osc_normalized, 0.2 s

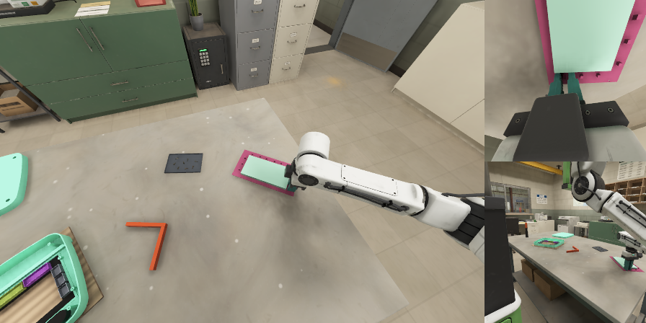R 701 -99 779, 0 1 -100, 85 -53 0, 14. Base. Head -20 56. Camera 509 171 1351, 52 -19 -83, -34 -94 0

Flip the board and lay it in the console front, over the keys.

[0.007, 0.004, 0.101, 0.000, 0.000, 0.000, 0.28, 0.000, 0.000, 0.000, 0.000, 0.000]
